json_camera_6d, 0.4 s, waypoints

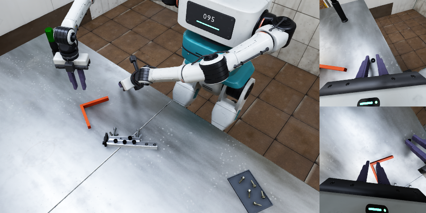R -346 -88 1193, -1 65 76, 100 5 -3, 26. L -172 -113 1328, -46 3 89, 77 -49 41, 26. Base. Camera 1723, 1 -65 -76
{"right": {"position": [-0.346, -0.088, 1.193], "rotation": [0.060, -0.761, 0.646, 0.998, 0.051, -0.034], "gripper": 0.026}, "left": {"position": [-0.172, -0.113, 1.328], "rotation": [-0.445, -0.874, -0.196, 0.770, -0.485, 0.414], "gripper": 0.026}, "base": [0.000, 0.000, 0.000]}

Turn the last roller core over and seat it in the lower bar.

{"right": {"position": [-0.346, -0.088, 1.193], "rotation": [0.060, -0.761, 0.646, 0.998, 0.050, -0.034], "gripper": 0.026}, "left": {"position": [-0.172, -0.112, 1.330], "rotation": [-0.445, -0.874, -0.192, 0.770, -0.484, 0.416], "gripper": 0.026}, "base": [0.000, 0.000, 0.000]}
